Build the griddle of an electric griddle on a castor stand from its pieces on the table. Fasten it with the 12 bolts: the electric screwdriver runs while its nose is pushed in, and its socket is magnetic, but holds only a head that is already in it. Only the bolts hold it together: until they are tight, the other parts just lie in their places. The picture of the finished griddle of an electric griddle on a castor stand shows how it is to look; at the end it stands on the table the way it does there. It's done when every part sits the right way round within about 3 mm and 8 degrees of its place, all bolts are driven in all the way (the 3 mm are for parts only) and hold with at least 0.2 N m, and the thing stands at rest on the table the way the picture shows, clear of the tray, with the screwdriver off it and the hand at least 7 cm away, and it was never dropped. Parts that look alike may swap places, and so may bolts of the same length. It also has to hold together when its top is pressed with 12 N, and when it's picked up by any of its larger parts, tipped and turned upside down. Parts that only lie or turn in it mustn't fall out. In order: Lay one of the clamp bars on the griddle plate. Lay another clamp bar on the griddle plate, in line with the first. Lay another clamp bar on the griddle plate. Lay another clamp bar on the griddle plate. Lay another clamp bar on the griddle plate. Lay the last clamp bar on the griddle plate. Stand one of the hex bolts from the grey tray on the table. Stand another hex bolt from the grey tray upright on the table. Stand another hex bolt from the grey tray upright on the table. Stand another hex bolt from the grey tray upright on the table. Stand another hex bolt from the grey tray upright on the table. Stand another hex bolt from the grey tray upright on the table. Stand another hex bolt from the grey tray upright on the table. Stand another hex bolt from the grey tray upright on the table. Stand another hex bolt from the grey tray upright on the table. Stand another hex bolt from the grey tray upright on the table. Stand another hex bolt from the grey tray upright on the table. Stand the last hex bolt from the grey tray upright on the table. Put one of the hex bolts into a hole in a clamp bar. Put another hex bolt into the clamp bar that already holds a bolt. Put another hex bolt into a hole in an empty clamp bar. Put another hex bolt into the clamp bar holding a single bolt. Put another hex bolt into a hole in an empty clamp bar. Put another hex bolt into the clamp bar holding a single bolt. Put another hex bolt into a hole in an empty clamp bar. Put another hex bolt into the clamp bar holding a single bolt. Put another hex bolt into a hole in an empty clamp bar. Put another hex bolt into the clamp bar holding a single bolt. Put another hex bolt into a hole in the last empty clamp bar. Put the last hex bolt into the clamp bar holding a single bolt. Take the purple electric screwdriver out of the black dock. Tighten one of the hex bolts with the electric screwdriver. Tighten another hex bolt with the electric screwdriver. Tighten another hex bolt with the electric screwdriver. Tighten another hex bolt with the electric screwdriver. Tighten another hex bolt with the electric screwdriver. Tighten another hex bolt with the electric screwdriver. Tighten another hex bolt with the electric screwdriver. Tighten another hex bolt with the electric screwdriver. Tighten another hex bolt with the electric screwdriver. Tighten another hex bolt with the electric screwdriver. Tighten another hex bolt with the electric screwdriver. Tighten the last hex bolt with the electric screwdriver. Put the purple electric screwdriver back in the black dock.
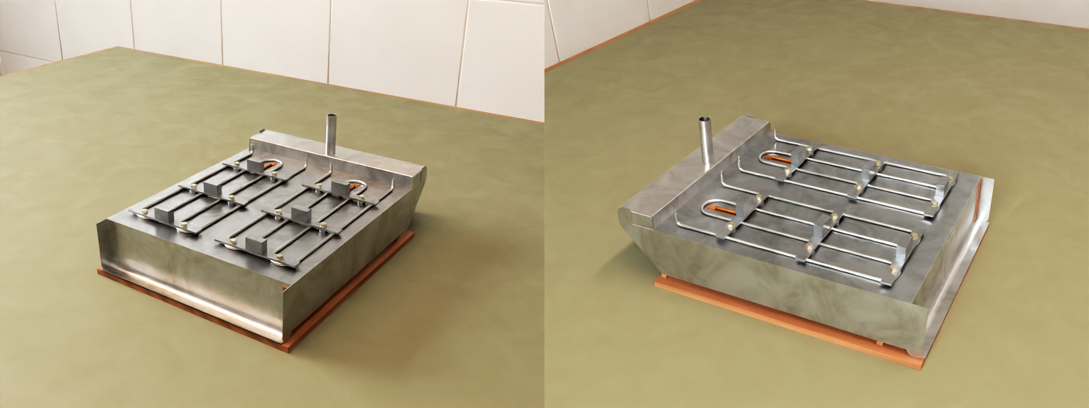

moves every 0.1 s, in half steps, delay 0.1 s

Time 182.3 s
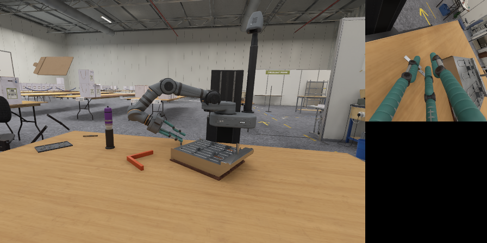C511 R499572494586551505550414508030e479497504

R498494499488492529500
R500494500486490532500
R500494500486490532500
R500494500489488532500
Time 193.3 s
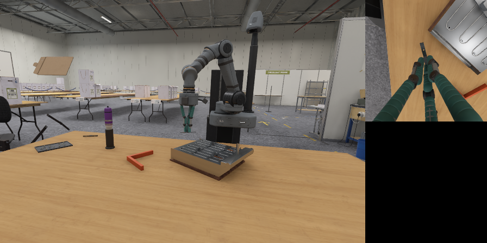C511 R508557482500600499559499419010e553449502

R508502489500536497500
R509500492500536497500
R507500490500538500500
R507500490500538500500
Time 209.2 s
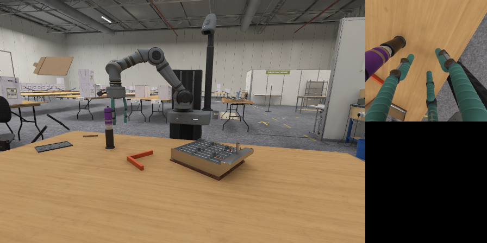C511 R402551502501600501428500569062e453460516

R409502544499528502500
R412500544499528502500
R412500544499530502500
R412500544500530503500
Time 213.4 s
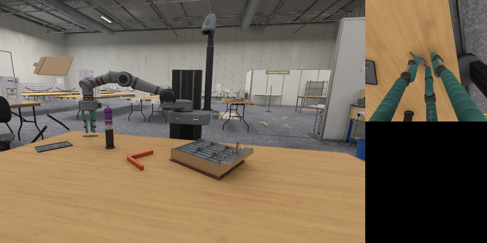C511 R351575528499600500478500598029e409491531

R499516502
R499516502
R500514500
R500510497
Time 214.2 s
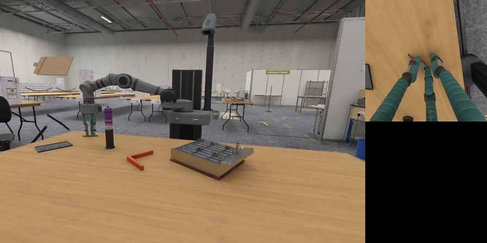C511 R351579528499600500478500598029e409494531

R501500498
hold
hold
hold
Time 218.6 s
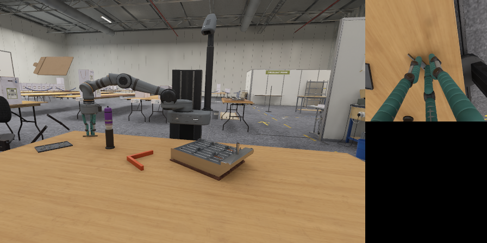C511 R351579527499600500478500598022e409494531

R500494500
R500486500500500500504
R500476500
R499468502500498500500
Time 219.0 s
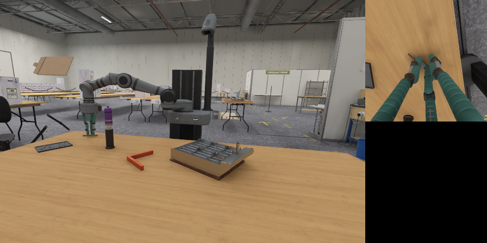C511 R351578527499600500478500598021e409493531

R499462502
R502468501497494500500
R502478501495488504500
R502490501492482504500
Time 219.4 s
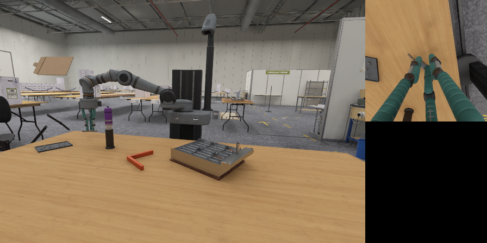C511 R351570528499600499476501597021e410489531

R503496502491476506500
R502500504488470509500
R502500504487466510500
R500498503487466510500
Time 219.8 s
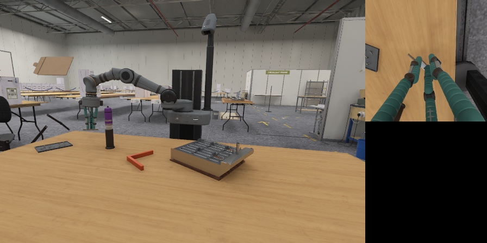C511 R351569528494599490455506589021e414485535

R500498503489466512500
R502500504489466512500e515498516
R503500502489466514500
R503500502489466514500
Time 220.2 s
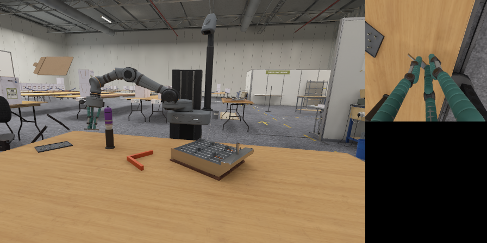C511 R352569529490597480436509576021e416484538

R502502504491466516500
R499500504490468517500
R500500503490468517500
R503500502491468518500
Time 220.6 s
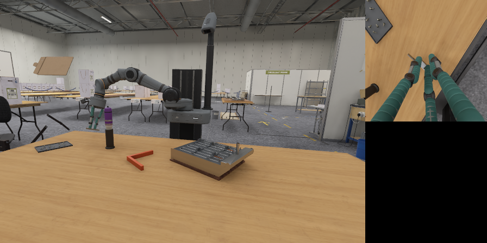C511 R352569529484594470418504556021e419483542

R503500502493468520500
R503500502493468520500
R502500504492470521500
R502500504492470521500
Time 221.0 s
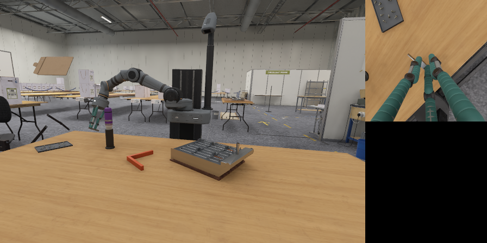C511 R352569530479589460406494535021e422484546

R503500502493470522500
R502502501495470524500
R500502503494470525500
R500500503494472525500
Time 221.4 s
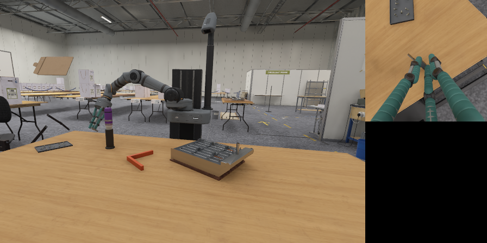C511 R353569531474582449404476511021e424487552

R502500504494472525500
R503500502495472526500
R502502504495474526500
R502502504496476529500
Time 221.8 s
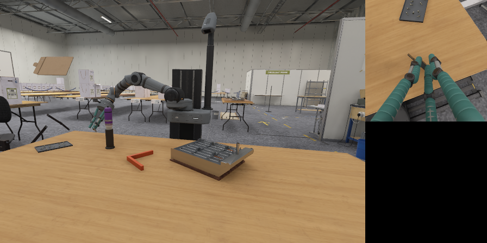C511 R353569531471575441409460494021e424489555

R500500503496476529500
R502500501497476530500
R502502504497476530500
R503502502497478530500
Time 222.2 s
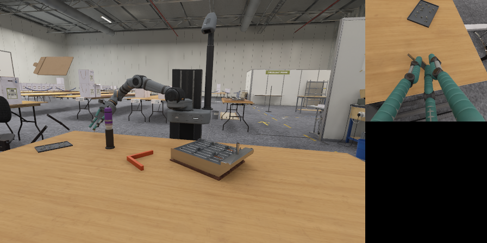C511 R353569532466566433423440480021e426494559

R502502501496478532500
R502502501496480532500
R502502504498480533500
R502500504498482533500
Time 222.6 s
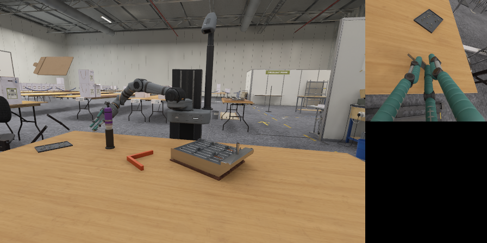C511 R354570533463555425447421469021e426502564

R502500501498482533500
R502502501499484532500
R500502503500488527500
R500504503500492520500
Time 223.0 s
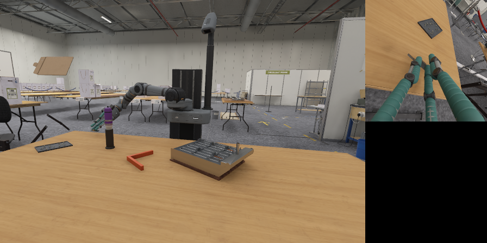C511 R354570533460544420472411465021e427508566

R502508501499494514500
R502514501498496509500
R500520500
R500522500
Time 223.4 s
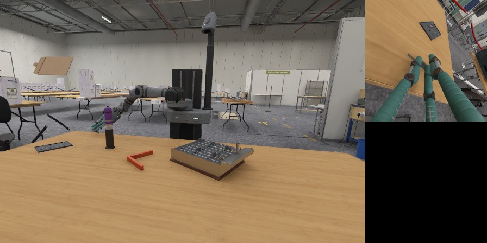C511 R354572534460540418482408464021e426512568

R498518499
R500512500
R500508500
R500506500
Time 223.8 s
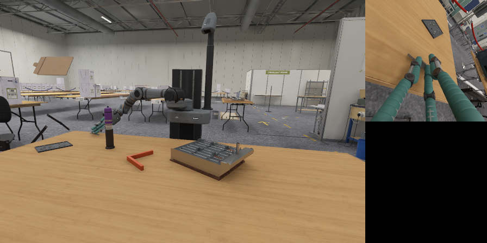C511 R354576533460540418482408464021e426514568

R500502500
hold
hold
hold
hold
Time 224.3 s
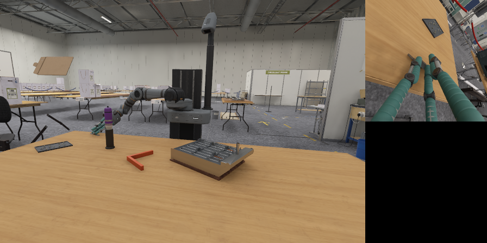C511 R354576533460540418482408464021e426514568

R500500500500500500515
R500500500500500500509
hold
hold
hold
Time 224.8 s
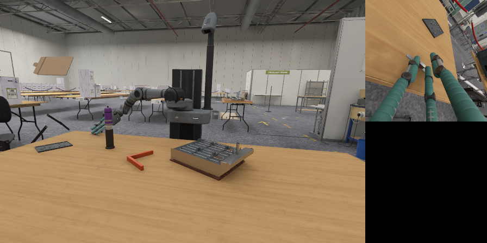C511 R354576533460540418482408464030e426514568

R500494500
R499488502
R500482500503500500500
R500482500506498499500
R501486498510496500500
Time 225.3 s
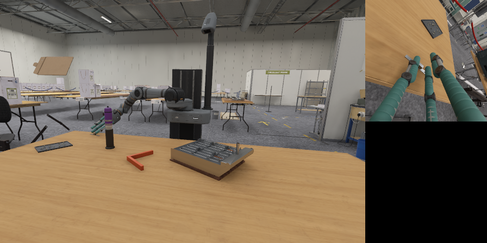C511 R354574534459541418482409463030e426512567

R500492500516496499500
R500496500522496497500
R500496500530494497531
R501496498532492497500
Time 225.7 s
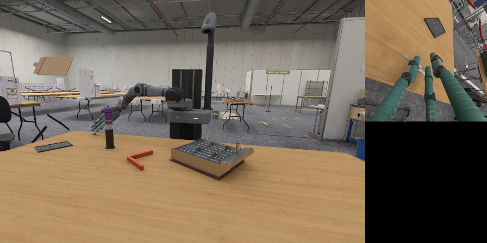C511 R354572534463553424482415450031e427504563

R500496500535490496500
R500496500535490496500
R497494500534490495500
R497496500534488495500
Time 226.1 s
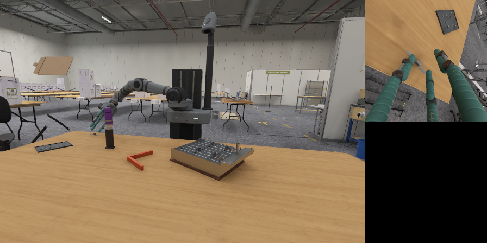C511 R354571533470572438484432429062e426495556

R497496500535488494500
R500496500533488492500
R501496498533488492500
R498496499533486492500
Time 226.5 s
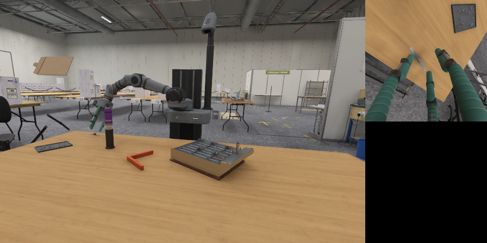C511 R354570533479587455489453413061e424490548

R498496499532486491500
R500498500533486490500
R500498500533486490500
R500496497530486490500
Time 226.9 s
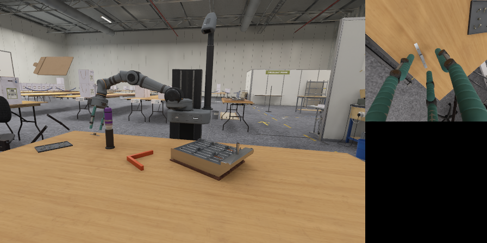C511 R354569533489597477497476403061e419487540

R498496499527488490500
R498498499523490490500
R500500500519492492500
R500504500512494494500
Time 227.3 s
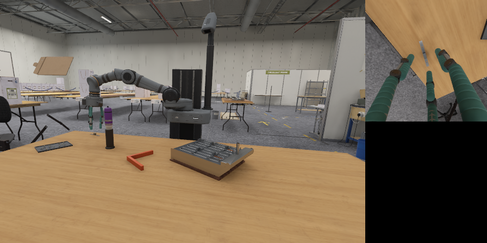C511 R354569533498600495504495400061e413487534

R500508500505496496500
R500510500
R500508500
R500504500
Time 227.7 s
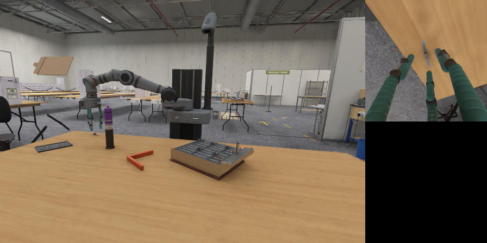C511 R354570533500600499506499400061e412489533

hold
hold
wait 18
R500502500500500500460
R500506500
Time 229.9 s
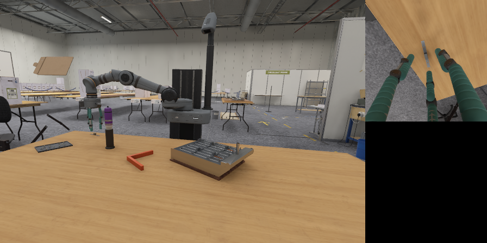C511 R354571533500600499506499400060e412489533

R500512500
R500518500497500500500
R498522499
R500518500
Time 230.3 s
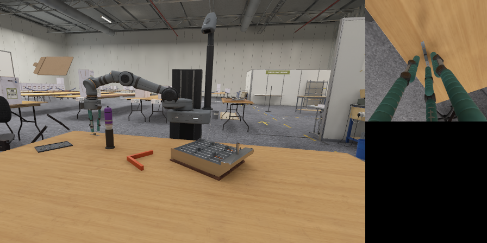C511 R354574533500600498506498400024e412491534

R500516500
R500516500
R499516502
R499512502
